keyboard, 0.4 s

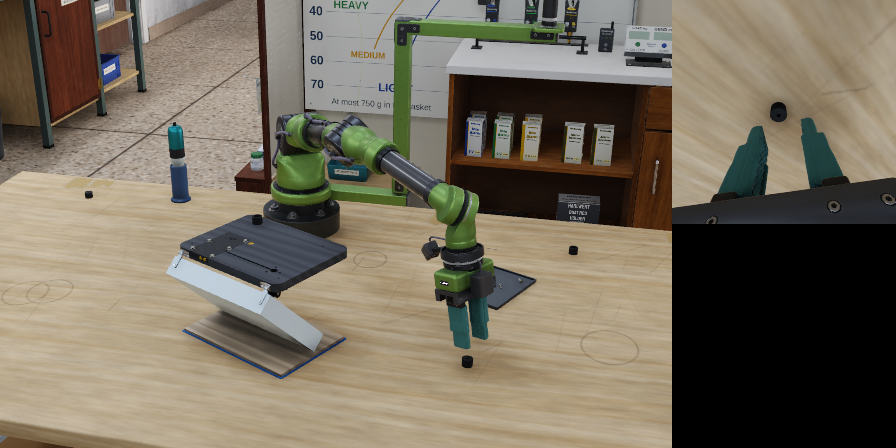R 214 784 1334, 13 98 -14, 74 0 67, 34. Camera 840, 0 40 92, 100 1 0

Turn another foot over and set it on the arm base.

> a8 f31 w2
